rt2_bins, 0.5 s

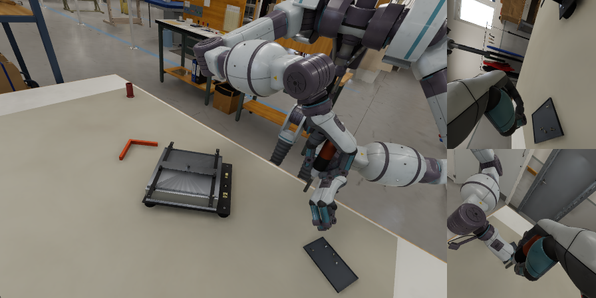R 545 154 301, -1 -1 -100, -10 100 -1, 21, tips 21 34 153, 34 78 154, 9 73 154. L 528 263 101, 33 59 -74, -94 25 -21, 0, tips 24 -49 133, 28 -65 135, 9 -55 81. Base. Camera 1074 167 652, -68 -42 -60, -61 78 15

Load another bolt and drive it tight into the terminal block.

0 125 191 164 128 129 166 242 128 128 128 128 128 128 128 128 128 132 122 154 193 102 117 255 128 128 128 128 128 128 128 128 128 128 128 128
